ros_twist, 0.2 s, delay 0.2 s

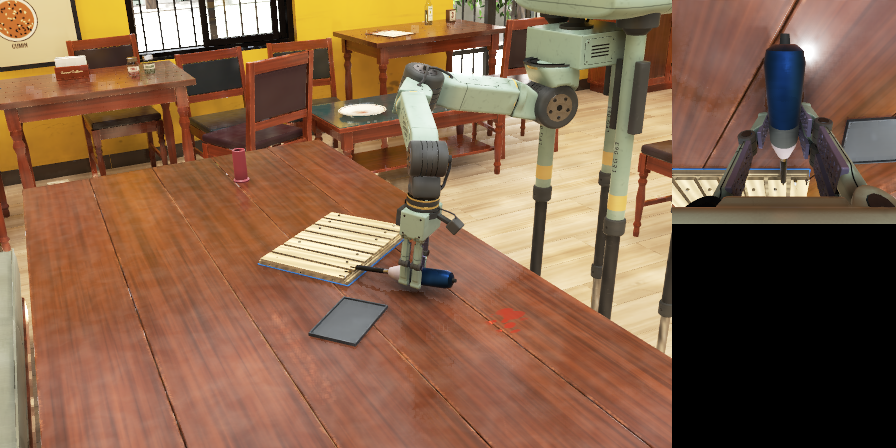R 762 268 37, 6 -8 -100, 82 57 1, 37. Base. Camera 1398 1373 690, -36 -85 -39, -91 41 -5

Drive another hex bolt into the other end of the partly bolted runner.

twist: {linear: {x: -0.008, y: -0.002, z: -0.004}, angular: {x: 0.00, y: 0.00, z: 0.00}}
gripper: {position: 0.020}
cmd_vel: {linear: {x: 0.000, y: 0.000}, angular: {z: 0.00}}
